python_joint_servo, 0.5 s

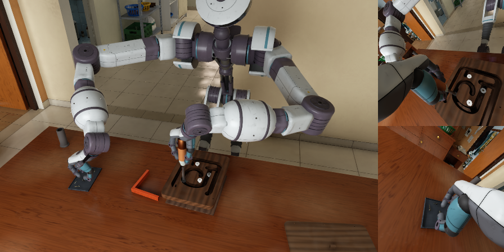R joints 124 55 -119 93 -112 94 -36, 717 -494 29, 0 0 -100, -23 -97 0, 8, tips 24 38 133, 26 79 135, 9 54 93. L joints 111 29 -77 94 -68 80 116, 669 -42 208, 6 0 -100, 59 81 4, 25, tips 21 -32 153, 34 -77 154, 9 -78 154. Torso joints 396. Base. Camera 1540 242 971, -79 -23 -56, -27 96 -2
right.servo_j([2.168, 0.962, -2.070, 1.616, -1.949, 1.641, -0.620])
right.gripper.move(0.008)
right.move_thumb(0.024, 0.038, 0.133)
right.move_index(0.026, 0.079, 0.135)
right.move_middle(0.009, 0.054, 0.093)
left.servo_j([1.931, 0.505, -1.341, 1.637, -1.192, 1.402, 2.025])
left.gripper.move(0.025)
left.move_thumb(0.021, -0.032, 0.153)
left.move_index(0.034, -0.077, 0.154)
left.move_middle(0.009, -0.078, 0.154)
torso.move(0.396)
base.move(0.000, 0.000, 0.000)

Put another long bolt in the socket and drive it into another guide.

right.move_middle(0.009, 0.054, 0.092)
left.servo_j([1.930, 0.508, -1.341, 1.647, -1.194, 1.398, 2.031])
left.gripper.move(0.010)
left.move_thumb(0.024, -0.058, 0.145)
left.move_index(0.032, -0.065, 0.150)
left.move_middle(0.008, -0.063, 0.147)
